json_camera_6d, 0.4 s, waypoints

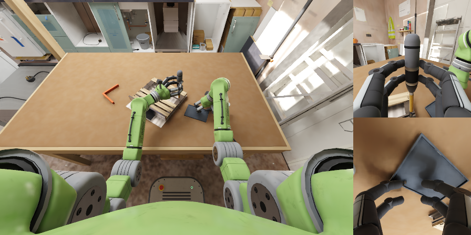R 172 -58 813, -15 35 92, -95 19 -22, 34, tips 18 -25 131, 18 25 131, -18 25 131, -18 -25 131. L 13 -198 691, 77 -55 33, 64 66 -40, 23, tips 19 19 146, 18 -20 146, -18 -20 146, -18 19 145. Base. Head 0 58. Camera 1431, 0 -53 -85
{"right": {"position": [0.172, -0.058, 0.813], "rotation": [0.260, 0.914, -0.311, -0.955, 0.195, -0.225], "gripper": 0.034, "thumb": [0.018, -0.025, 0.131], "index": [0.018, 0.025, 0.131], "middle": [-0.018, 0.025, 0.131], "ring": [-0.018, -0.025, 0.131]}, "left": {"position": [0.013, -0.198, 0.691], "rotation": [-0.002, -0.517, -0.856, 0.640, 0.657, -0.398], "gripper": 0.023, "thumb": [0.019, 0.019, 0.146], "index": [0.018, -0.020, 0.146], "middle": [-0.018, -0.020, 0.146], "ring": [-0.018, 0.019, 0.145]}, "base": [0.000, 0.000, 0.000], "head": [0.000, 1.011]}

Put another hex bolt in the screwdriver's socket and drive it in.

{"right": {"position": [0.165, -0.057, 0.813], "rotation": [0.260, 0.914, -0.310, -0.955, 0.195, -0.225], "gripper": 0.034, "thumb": [0.018, -0.025, 0.131], "index": [0.018, 0.025, 0.131], "middle": [-0.018, 0.025, 0.131], "ring": [-0.018, -0.025, 0.131]}, "left": {"position": [0.013, -0.198, 0.690], "rotation": [-0.003, -0.516, -0.857, 0.640, 0.657, -0.398], "gripper": 0.008, "thumb": [0.019, -0.012, 0.130], "index": [0.019, 0.024, 0.119], "middle": [-0.017, 0.024, 0.119], "ring": [-0.017, -0.022, 0.120]}, "base": [0.000, 0.000, 0.000], "head": [0.000, 1.011]}
